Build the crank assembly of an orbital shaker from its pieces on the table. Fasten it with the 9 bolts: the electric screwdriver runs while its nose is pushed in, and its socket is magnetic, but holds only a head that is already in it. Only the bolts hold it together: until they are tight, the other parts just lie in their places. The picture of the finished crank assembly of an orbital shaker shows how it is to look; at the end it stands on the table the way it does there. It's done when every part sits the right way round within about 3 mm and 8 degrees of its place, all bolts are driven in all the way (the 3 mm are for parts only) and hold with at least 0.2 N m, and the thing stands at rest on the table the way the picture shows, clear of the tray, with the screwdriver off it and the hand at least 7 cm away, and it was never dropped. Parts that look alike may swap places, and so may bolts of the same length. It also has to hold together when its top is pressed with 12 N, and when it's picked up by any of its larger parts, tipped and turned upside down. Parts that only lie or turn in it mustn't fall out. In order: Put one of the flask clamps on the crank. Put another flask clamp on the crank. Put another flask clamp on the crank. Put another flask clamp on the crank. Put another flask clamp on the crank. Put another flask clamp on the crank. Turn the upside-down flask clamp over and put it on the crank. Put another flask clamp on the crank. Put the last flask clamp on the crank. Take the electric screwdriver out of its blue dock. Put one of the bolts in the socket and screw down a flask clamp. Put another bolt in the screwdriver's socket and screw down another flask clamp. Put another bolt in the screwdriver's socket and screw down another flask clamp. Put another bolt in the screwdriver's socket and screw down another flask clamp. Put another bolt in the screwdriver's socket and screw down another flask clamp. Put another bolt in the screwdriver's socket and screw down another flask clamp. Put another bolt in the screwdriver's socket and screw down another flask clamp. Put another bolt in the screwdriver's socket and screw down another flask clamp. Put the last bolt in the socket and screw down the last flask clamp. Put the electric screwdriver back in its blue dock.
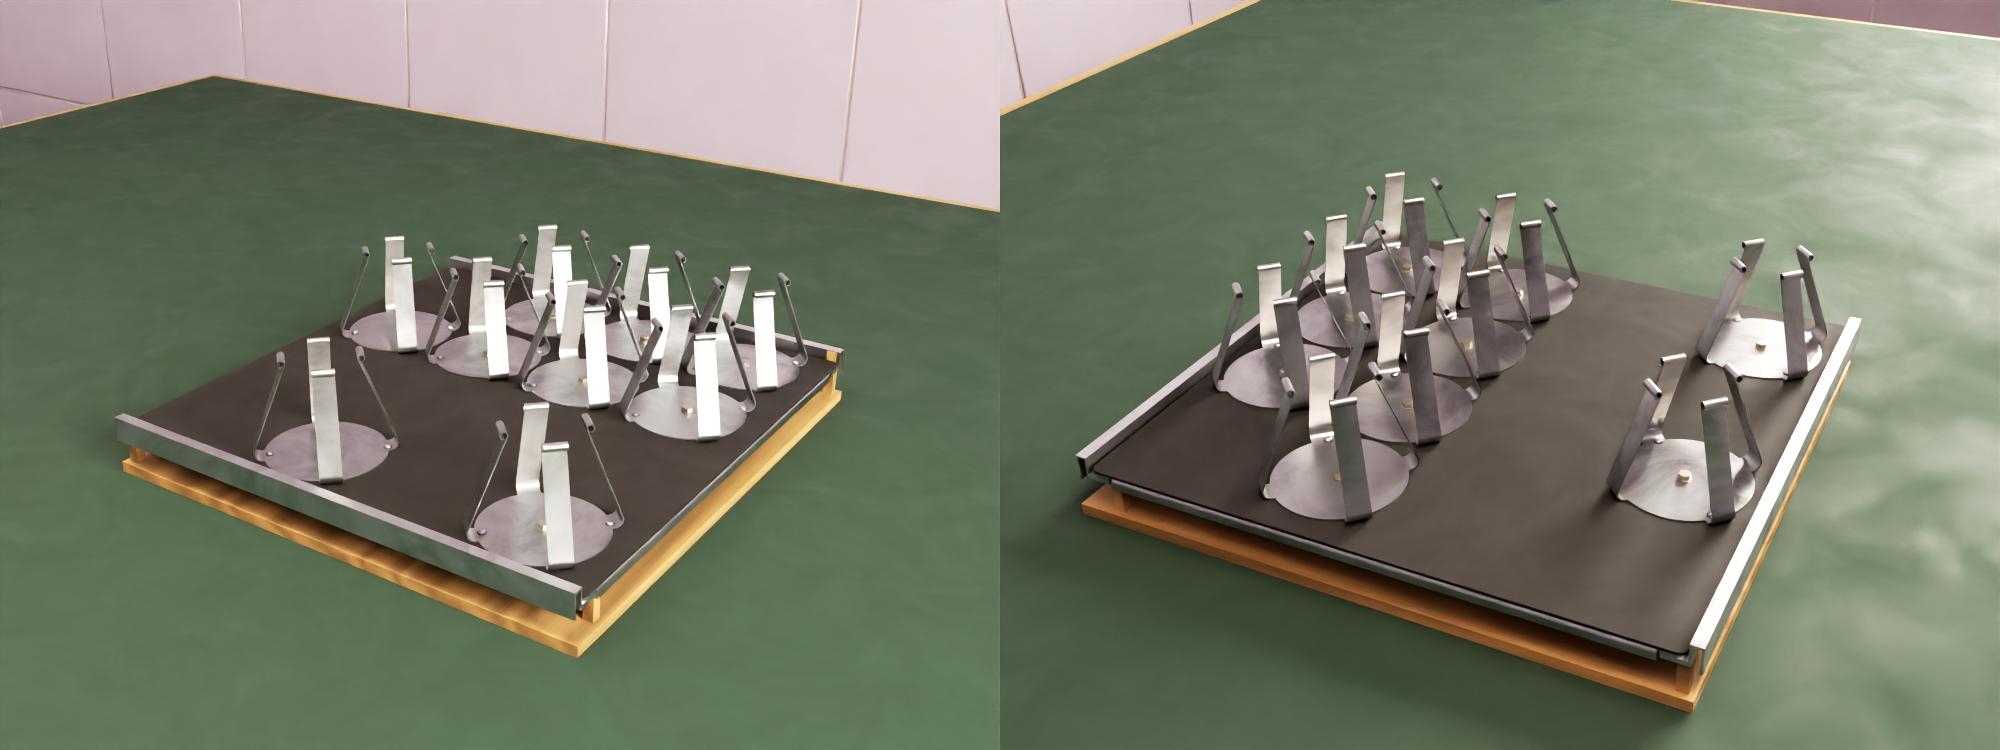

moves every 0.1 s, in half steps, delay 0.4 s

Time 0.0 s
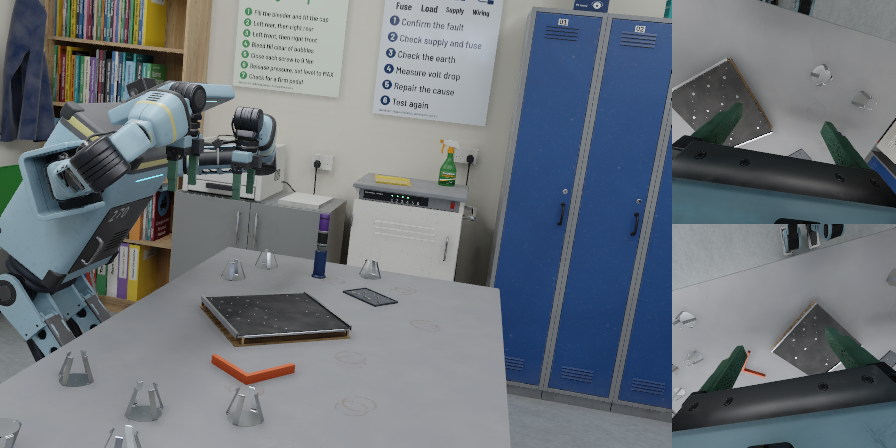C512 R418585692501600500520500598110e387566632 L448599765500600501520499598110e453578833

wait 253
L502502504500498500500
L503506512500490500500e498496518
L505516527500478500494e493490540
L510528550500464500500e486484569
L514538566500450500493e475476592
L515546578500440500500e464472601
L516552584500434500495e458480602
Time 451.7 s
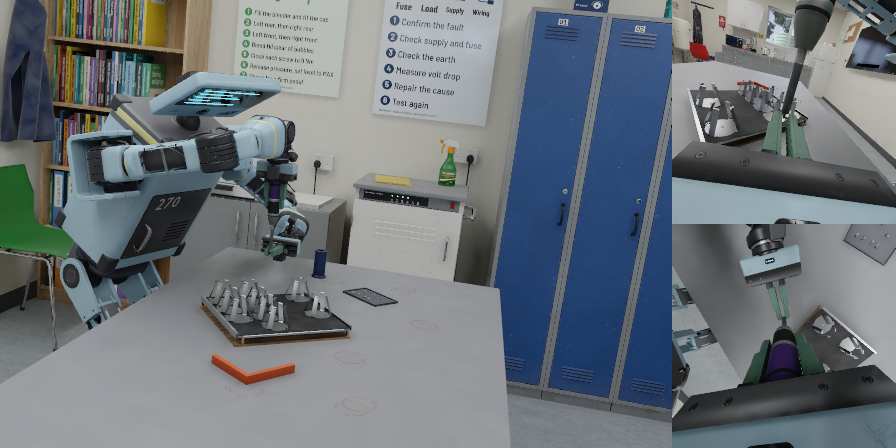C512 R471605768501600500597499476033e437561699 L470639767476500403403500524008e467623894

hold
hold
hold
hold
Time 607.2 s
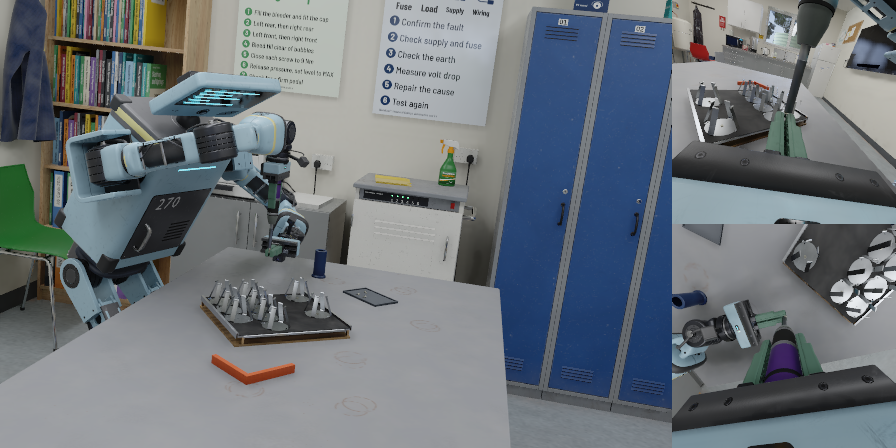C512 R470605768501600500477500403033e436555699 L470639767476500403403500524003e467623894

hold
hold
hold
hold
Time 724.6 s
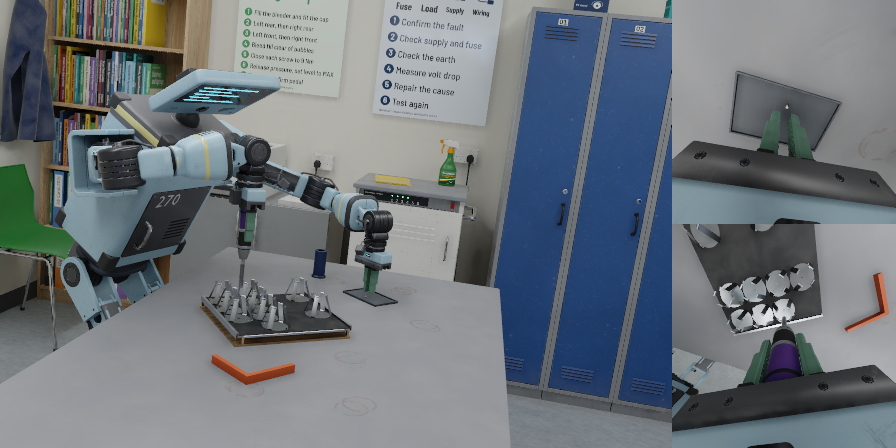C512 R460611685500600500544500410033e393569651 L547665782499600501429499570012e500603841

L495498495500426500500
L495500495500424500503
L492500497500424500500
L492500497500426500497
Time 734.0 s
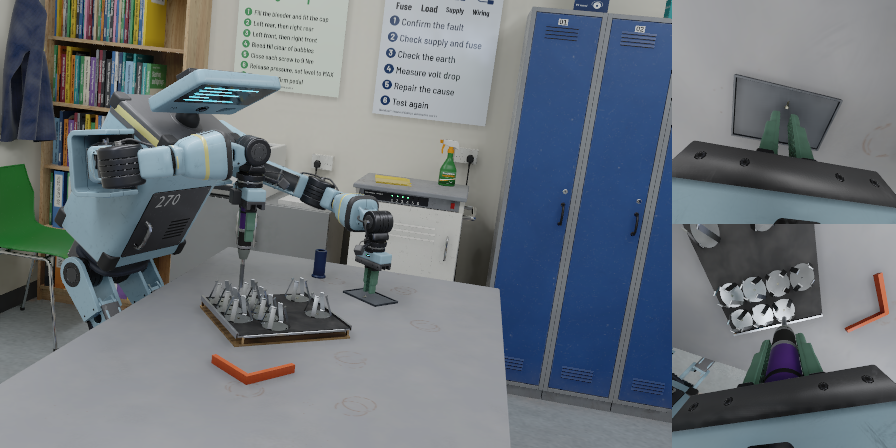C512 R460611685500600500544500410033e392569651 L547665782499600501433499574013e500603841

L495498495500430500500
L493500495500432500495
L493500495500430500505
L493500495500430500500
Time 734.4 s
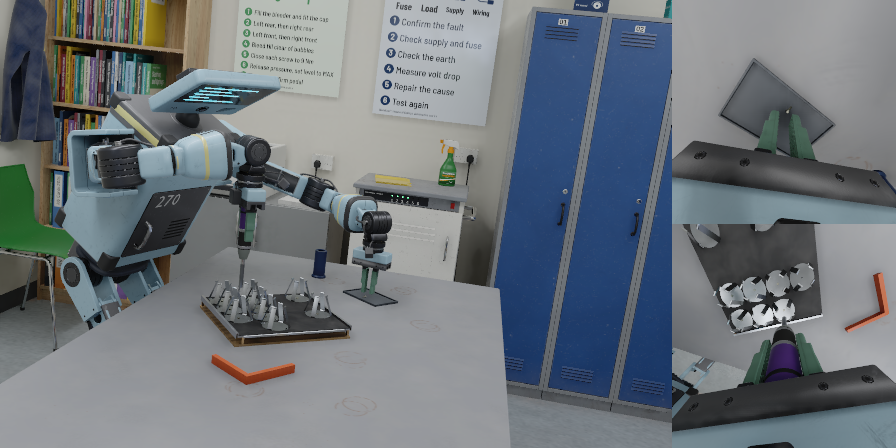C512 R460611685500600500544500410033e392569651 L546665781499600501407499536016e500604841

L495502495500430500500
L495502495500432500500
L494500497500432500500
L494500497500430500500
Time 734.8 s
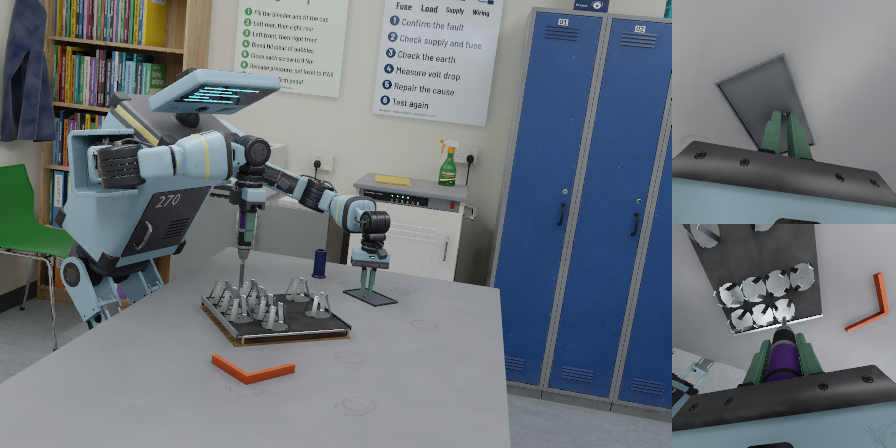C512 R460611685500600500544500410033e392569651 L545665780499600500401499484011e499605841

L494500497500430500500
L496498496500430500503
L496498498500430500500
L496500498500430500500
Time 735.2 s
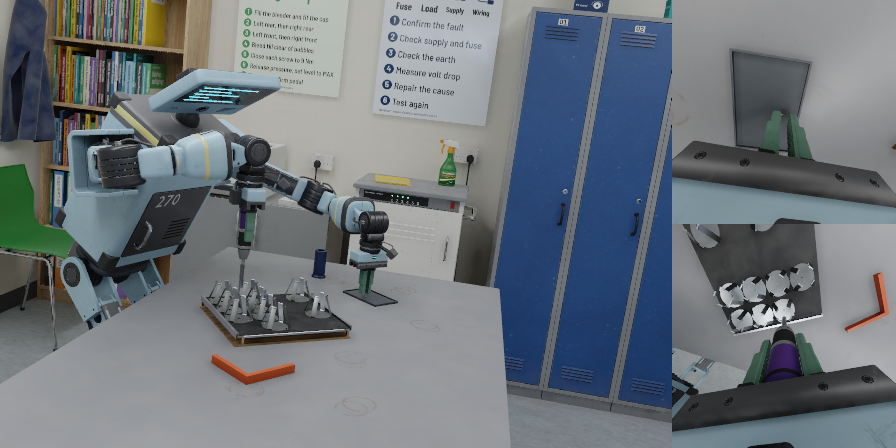C512 R460611685500600500544500410033e392569651 L544665779499600500422500437011e499607841

L494502497500430500496
L495502495502430500500
L494500497502430500500
L494498497500430500500
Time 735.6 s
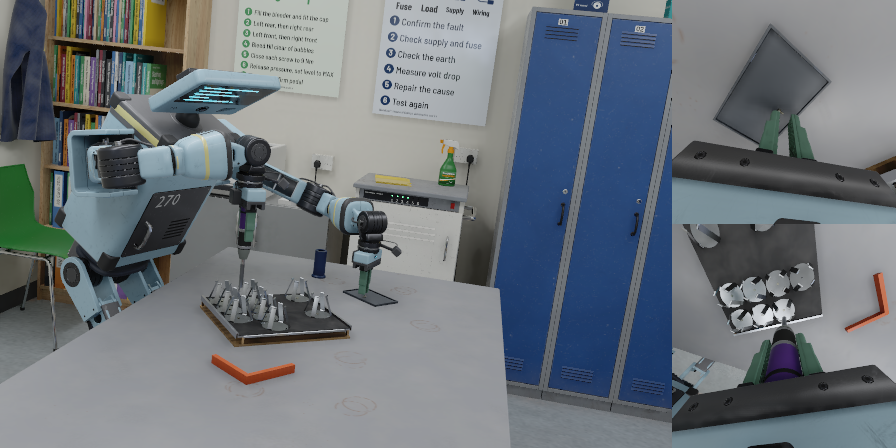C512 R460611685500600500544500410033e392569651 L543665778499600500464500407014e498608840

L494500497500432500500
L495500495500438500500
L495500495500452500500
L496500498500470500503
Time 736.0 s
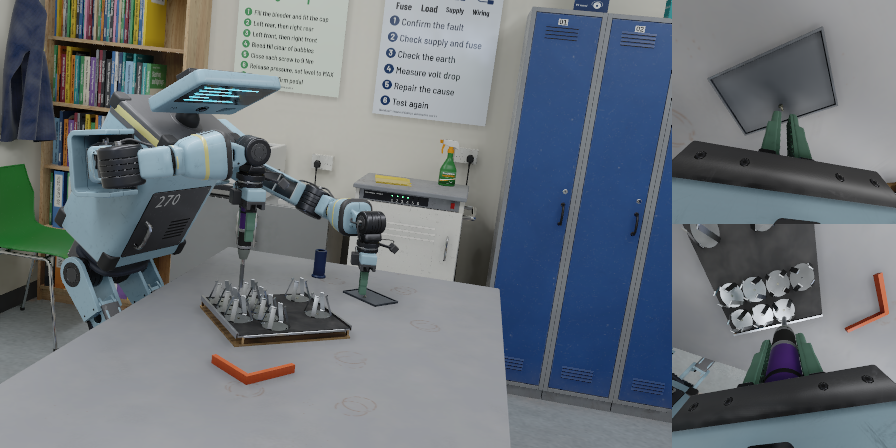C512 R460611685500600500544500410033e392569651 L542665778499600501516501401010e498610840

L500500500500486500503
L500500502500496500496
hold
hold
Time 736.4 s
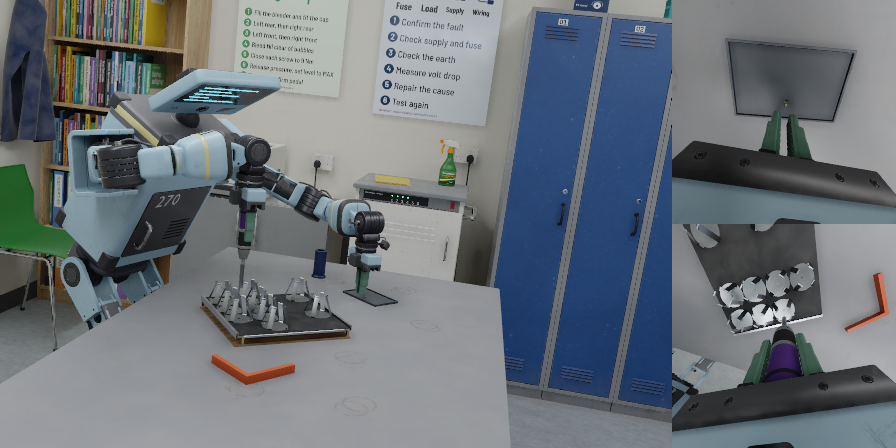C512 R460611685500600500544500410033e392569651 L541665777499600501552501414010e497612839

hold
hold
hold
hold
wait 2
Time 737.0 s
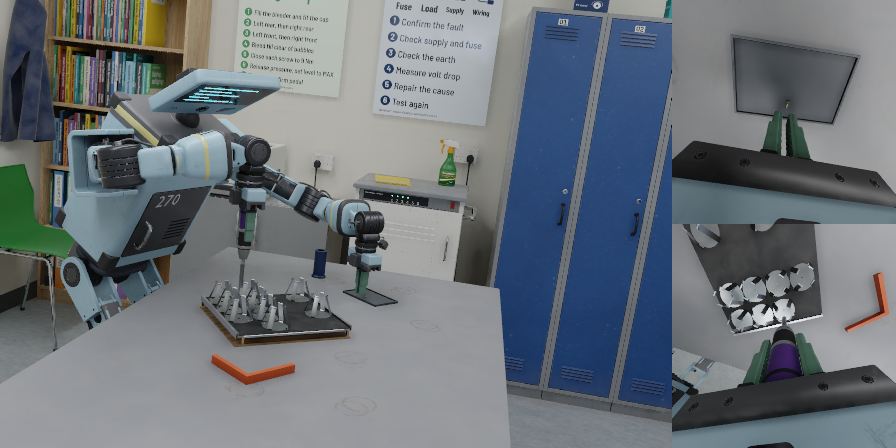C512 R460611685500600500544500410033e392569651 L541665777499600501557501418008e497612839

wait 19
L500500500500510500500
L502500500500524500500
L504500502500542500500
L504500504500558500500
L505498505500566500500
L506498503500568500500
L506500503500570500500
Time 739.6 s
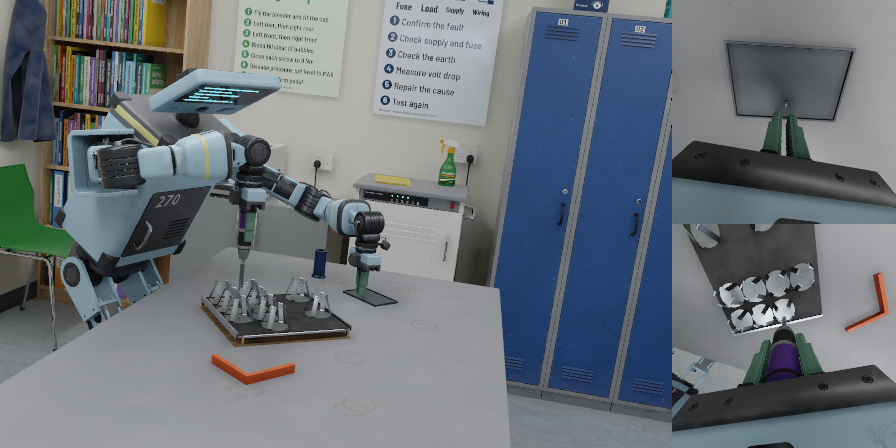C512 R460611685500600500544500410033e392569651 L541665777499600501546501411008e497612839

L505500505500570500500
L505498505498570500500
L505498505500570500503
L505500505500568500500
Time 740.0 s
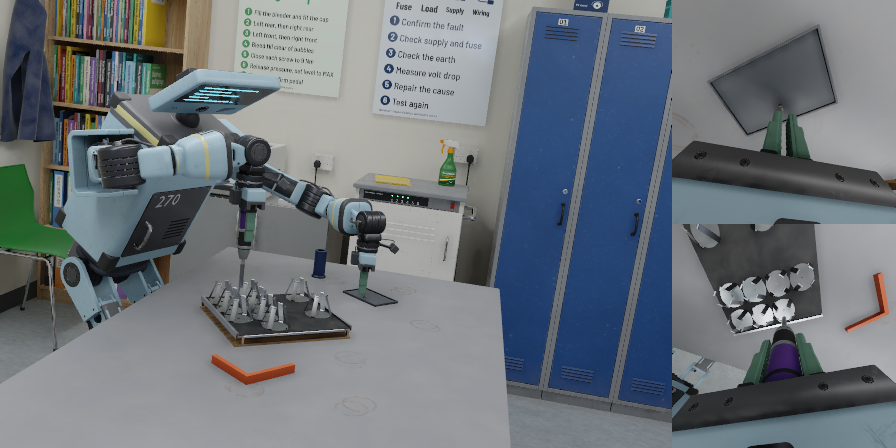C512 R460611685500600500544500410033e392569651 L542665778499600501498501400008e498610840

L506500503500568500500
L507500505500570500500
L505498505500570500500
L505500505500570500500
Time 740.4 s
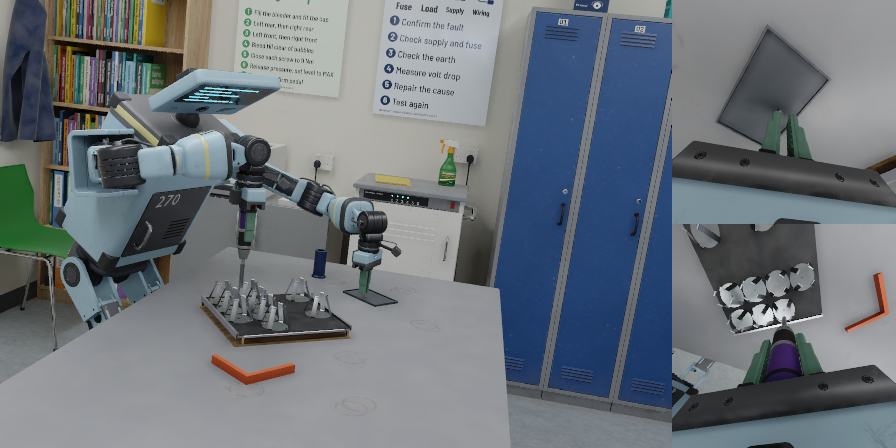C512 R460611685500600500544500410033e392569651 L543665779499600501448500414011e498608841

L506500503498570500500
L506500503500570500500
L504500504500570500504
L504500502500570500500
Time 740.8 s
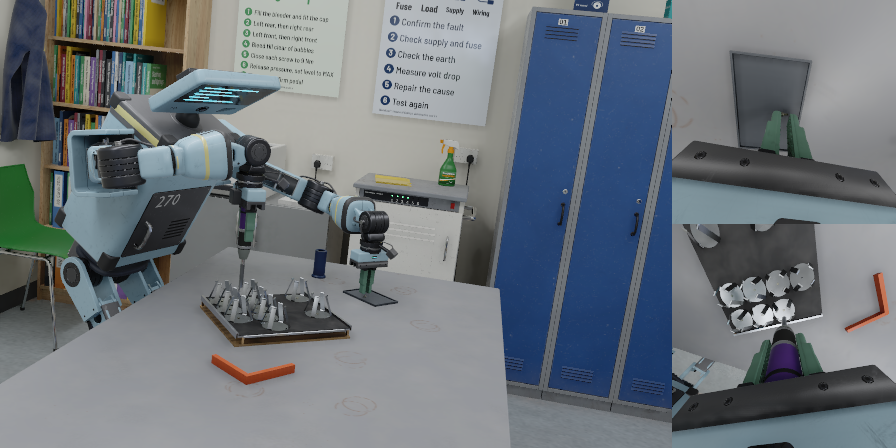C512 R460611685500600500544500410033e392569651 L544665779499600501416500446011e499606841

L505500505500570500500
L505500505500570500497
L505500505500570500500
L506500503500568500500
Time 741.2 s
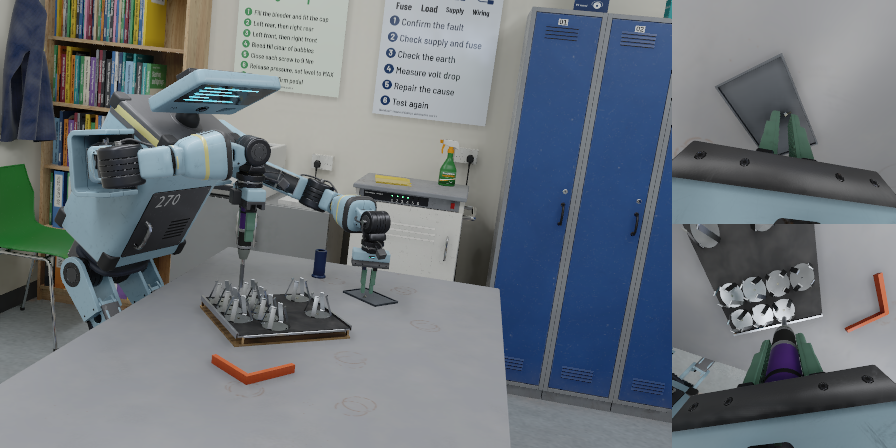C512 R460611685500600500544500410033e392569651 L546665780499600501400499502015e500605841

L505500505500566500500
L504500504500556500500
L504500504500540500500
L502500502500522500504
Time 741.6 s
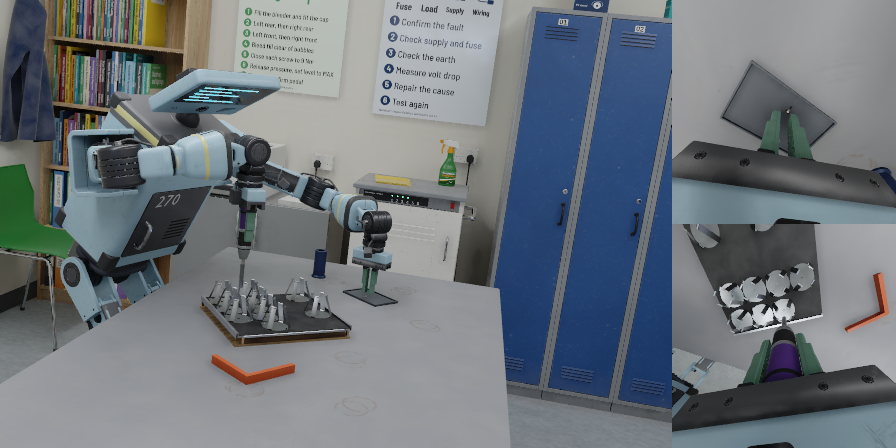C512 R460611685500600500544500410033e392569651 L547665781500600501414499552012e500603841

hold
L500500500500500500497
hold
hold
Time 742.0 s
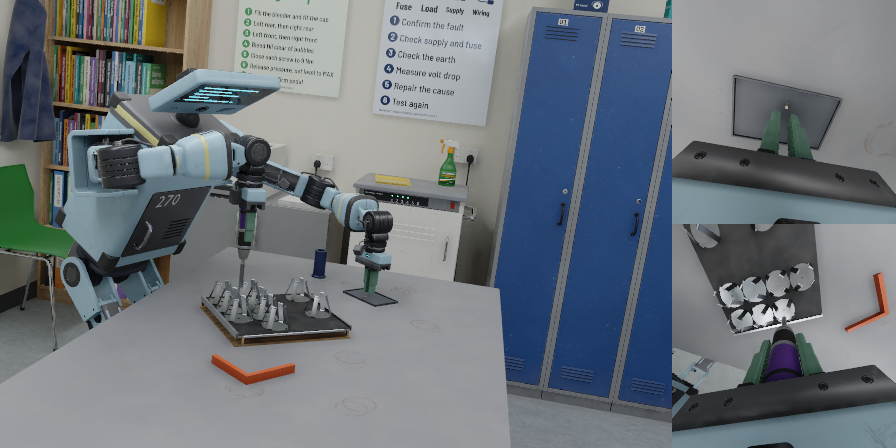C512 R460611685500600500544500410033e392569651 L548665782500600501439499579012e500602841

hold
hold
hold
hold
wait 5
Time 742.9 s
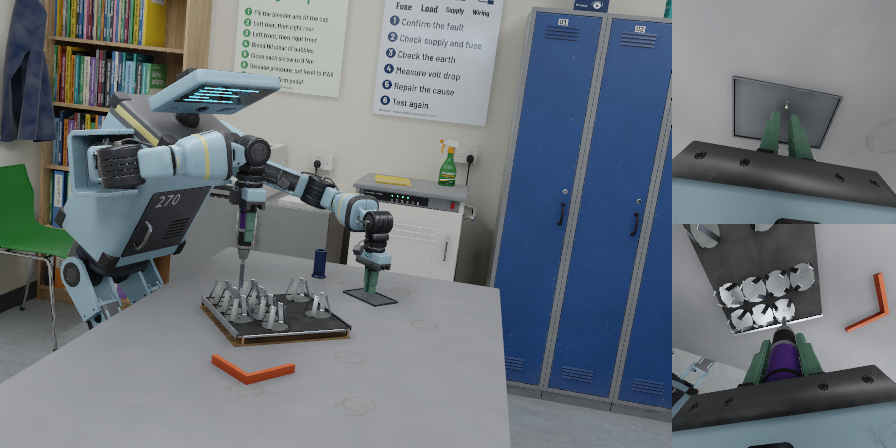C512 R460611685500600500544500410033e392569651 L548665782500600501439499579012e500602841

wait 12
L500500500500492500500
L498500498500478500500
L496500496500458500500
L495498495500440500500
L495498495500432500500
L495500495500428500500
L495500495500428500500
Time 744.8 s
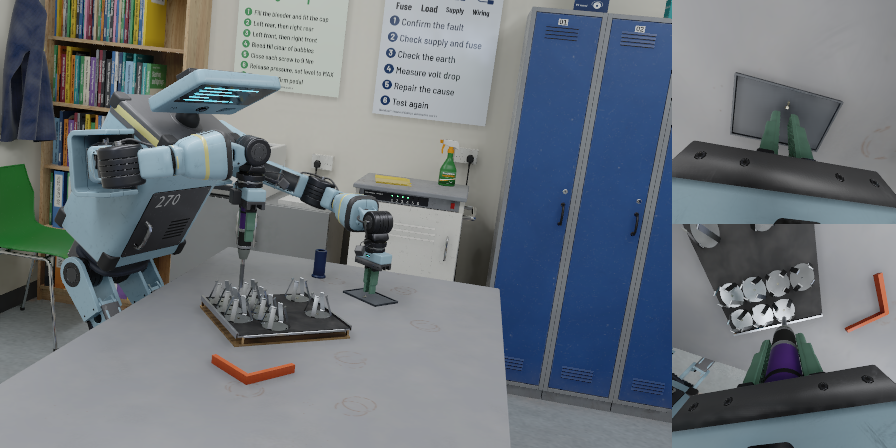C512 R460611685500600500544500410033e392569651 L547665781500600501431499572012e500602841

L493500495500428500503
L493500495500428500500
L495500495500428500500
L495500495500430500496
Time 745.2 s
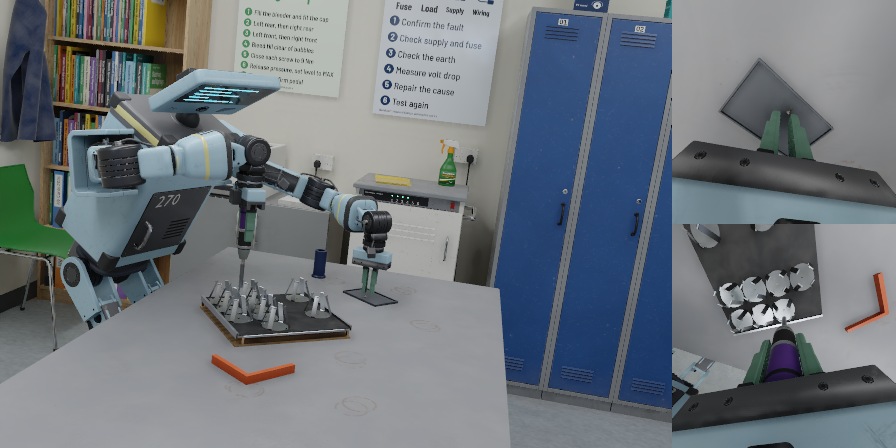C512 R460611685500600500544500410033e392569651 L546665780499600501404499528012e500603841

L493500495500428500495
L494500497500428500500
L496500498500428500500
L495500495500428500500
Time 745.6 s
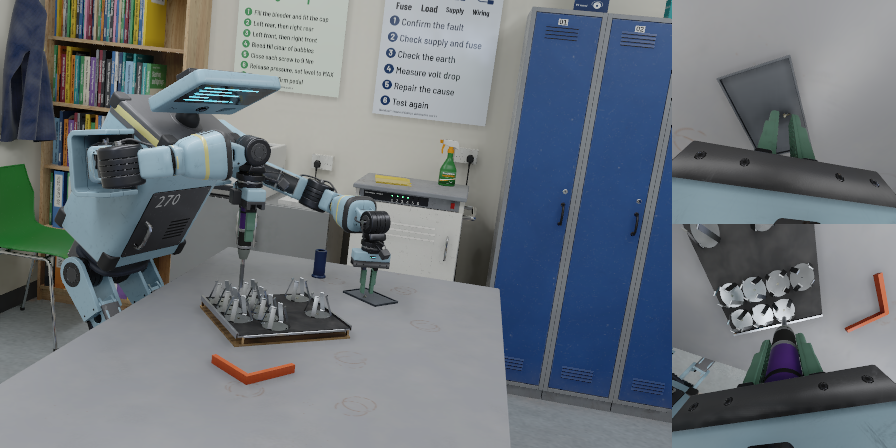C512 R460611685500600500544500410033e392569651 L545665779499600501403500475015e500605841

L493500495500428500500e494516497
L492500497500428500500
L494500497500428500500
L496500498500428500500
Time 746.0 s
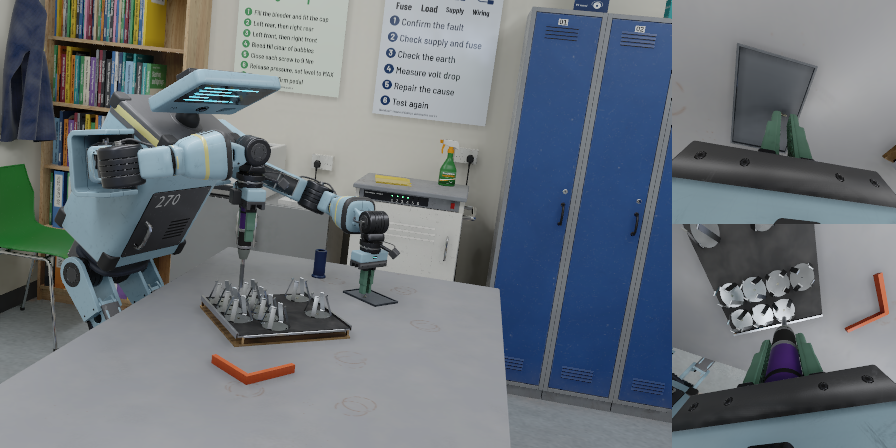C512 R460611685500600500544500410033e392569651 L544665779499600501429500429010e499606840

L494500497500428500503
L495498495500428500500
L495498495500428500500
L495500495500428500496
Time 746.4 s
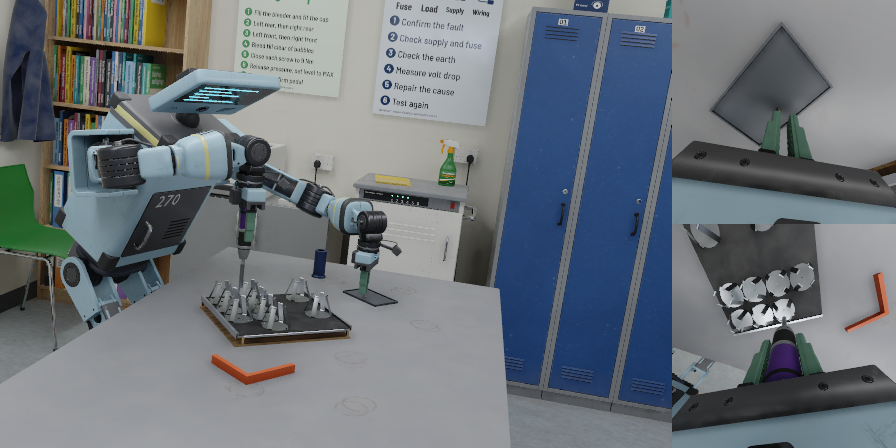C512 R460611685500600500544500410033e392569651 L543665778499600500476500403010e498609840

L494502497502430500500
L496502498502442500500
L498500500500456500500
L498500500500474500500
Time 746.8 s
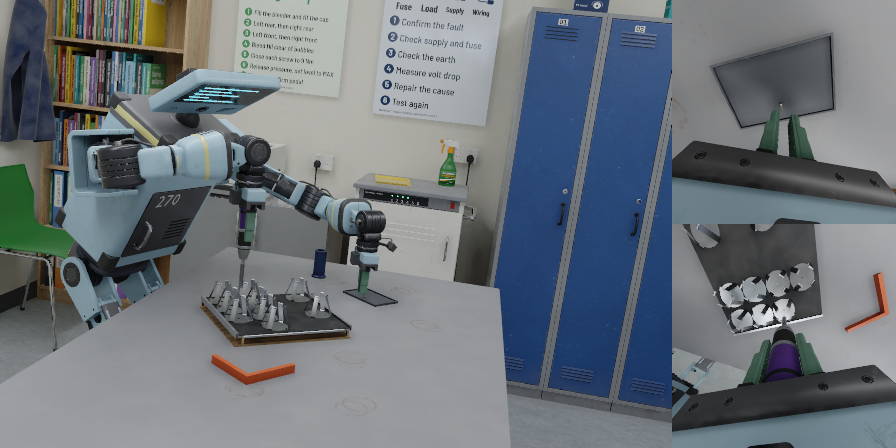C512 R460611685500600500544500410033e392569651 L542665777500600500529500404013e497611840

hold
hold
hold
hold
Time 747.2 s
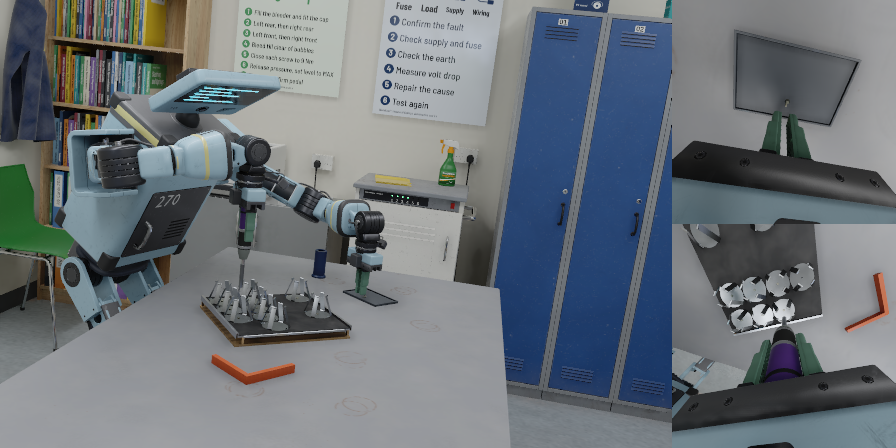C512 R460611685500600500544500410033e392569651 L541665777499600501564501423009e496613839

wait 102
L500500500500502500500
L500500500500506500503
L498500498500508500500
L496500498500508500500
L496500498500508500500
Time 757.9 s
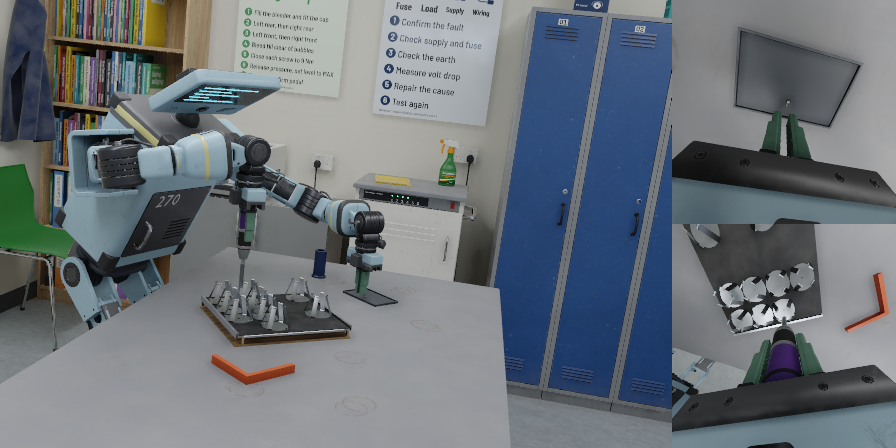C512 R460611685500600500544500410033e392569651 L541665776499600501565501424009e496613839

L500500500
hold
hold
hold
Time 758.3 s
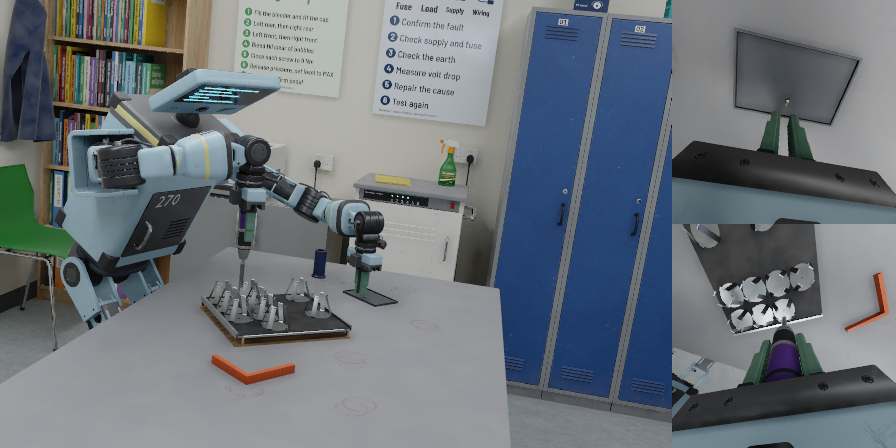C512 R460611685500600500544500410033e392569651 L540665776499600501561501421012e496613838

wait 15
L504502504
L509506507500498500500
L515510512498494500500
L518510514498494500500
L516510514500494500500
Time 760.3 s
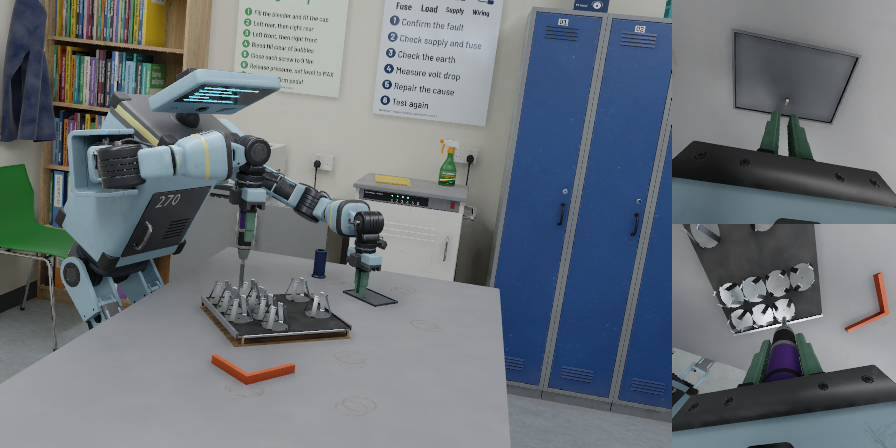C512 R460611685500600500544500410033e392569651 L540665776499600501560501420012e496613838

L511510509
L504510504
L500508502
L500504500
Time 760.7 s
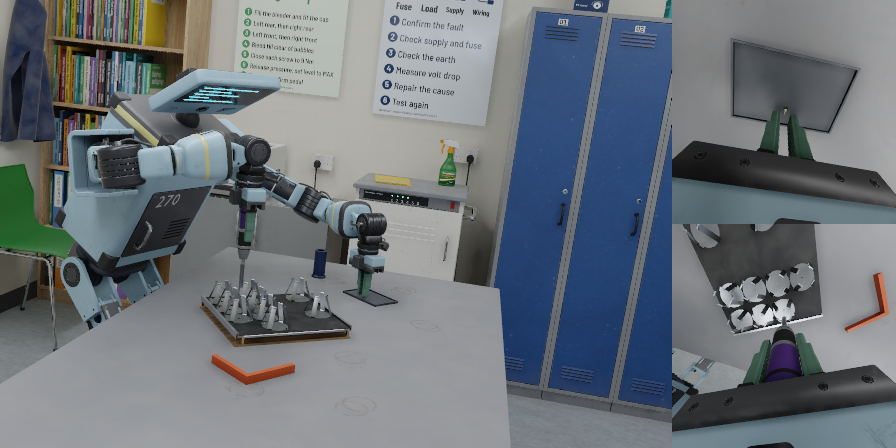C512 R460611685501600500544500410033e392569651 L543667778499600500562501422012e496613839

hold
L500504500
hold
hold
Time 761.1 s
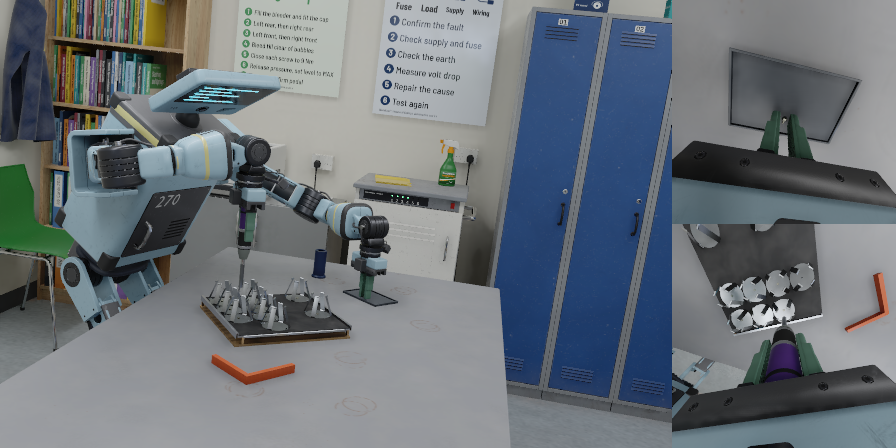C512 R460611685500600500544500410033e392569651 L544669780499600500563501422012e496613839

hold
hold
hold
hold
L500502500500498500488
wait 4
L502500500
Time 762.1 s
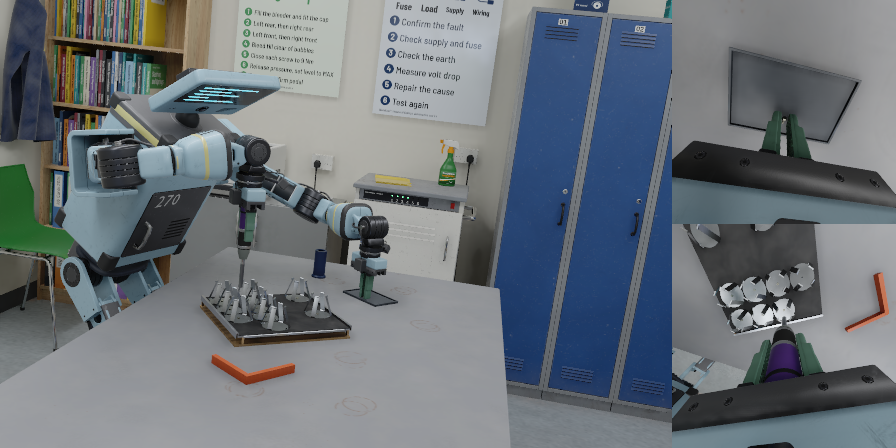C512 R460611685501600500544500410033e392569651 L545669779500600500564501423009e496613839

L502496502
L502490502
L502490502
L500494504
L499502506
L499506506
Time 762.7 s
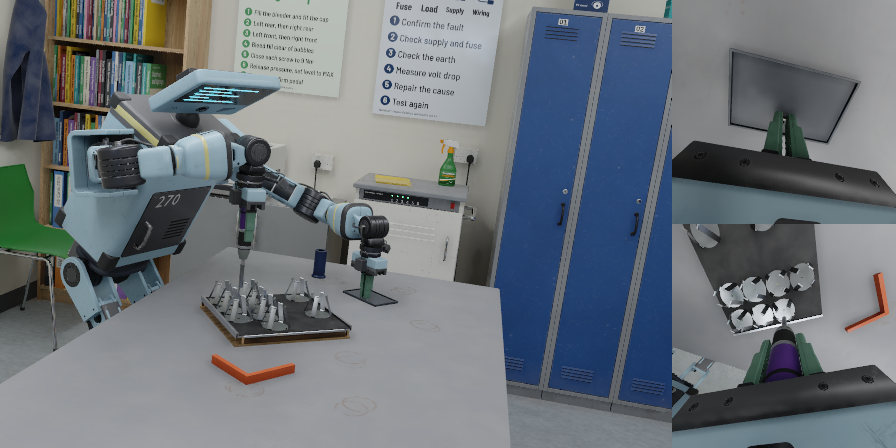C512 R460611685500600500544500410033e392569651 L545669780499600501564501423006e496613839

L502508502
L500506500
L500504500
hold
